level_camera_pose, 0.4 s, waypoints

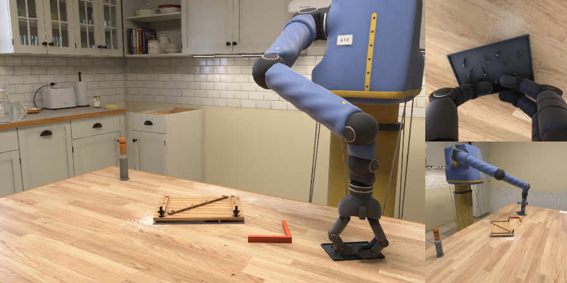R 401 514 998, 0 100 0, 98 0 -19, 12, tips 0 -18 159, 15 16 160, -15 16 160. Base. Camera 523, 0 19 98, 100 0 0
R600629500500600500598500481012t500500500i500500500m500500500 B500500500

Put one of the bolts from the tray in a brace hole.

R600629500500600500598500481000t500507500i500492500m500493500
